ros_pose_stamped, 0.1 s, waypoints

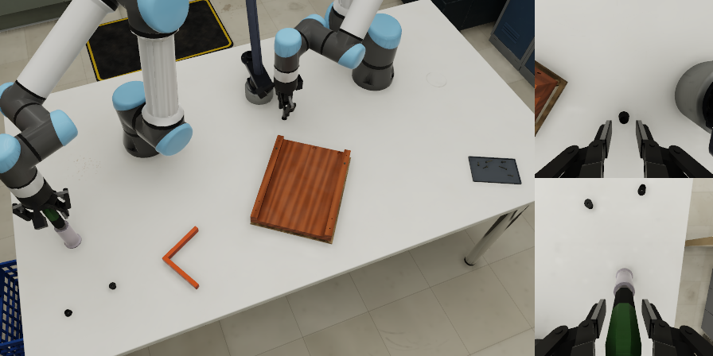R 351 -701 154, 1 1 -100, 0 -100 -1, 49. L 134 40 57, 0 -1 -100, -100 0 0, 33. Camera 1102 -385 1228, -52 19 -83, 35 94 0
right_pose: {position: {x: 0.3506, y: -0.7010, z: 0.1539}, orientation: {x: -1.000, y: 0.000, z: -0.003, w: 0.005}}
right_gripper: {position: 0.0487}
left_pose: {position: {x: 0.1342, y: 0.0397, z: 0.0571}, orientation: {x: 0.706, y: -0.708, z: 0.002, w: 0.003}}
left_gripper: {position: 0.0330}

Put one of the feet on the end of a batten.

right_pose: {position: {x: 0.3507, y: -0.7006, z: 0.1532}, orientation: {x: -1.000, y: 0.002, z: 0.002, w: 0.010}}
right_gripper: {position: 0.0481}
left_pose: {position: {x: 0.1339, y: 0.0421, z: 0.0391}, orientation: {x: 0.705, y: -0.709, z: 0.002, w: 0.006}}
